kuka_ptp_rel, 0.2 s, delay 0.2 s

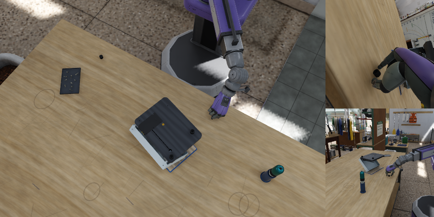R joints -40 82 53 -37 -56 26, 580 320 17, 13 -36 -92, 94 35 0, 13, tips 15 25 122, 15 71 123, 7 36 86, -8 31 78, -18 32 70. Torso joints 545. Base. Camera 1144 405 1300, -33 -22 -92, -52 85 -2

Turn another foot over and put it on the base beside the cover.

PTP_REL {A1 -2.33, A2 -1.29, A3 12.3, A4 -6.90, A5 -3.86, A6 1.00}
GRIP(13.5)
